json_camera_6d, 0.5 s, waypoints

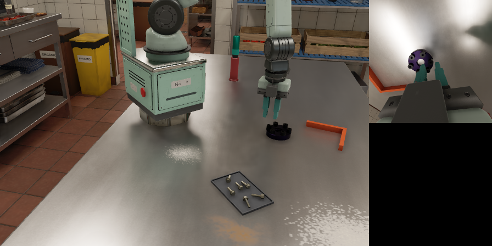R 292 -32 1111, 1 89 46, -90 -20 39, 24. Camera 1318, 0 -89 -46
{"arm": {"position": [0.292, -0.032, 1.111], "rotation": [-0.436, 0.415, -0.798, -0.900, -0.196, 0.389], "gripper": 0.024}}

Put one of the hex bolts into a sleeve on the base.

{"arm": {"position": [0.218, 0.017, 0.952], "rotation": [-0.614, 0.320, -0.722, -0.789, -0.280, 0.547], "gripper": 0.031}}
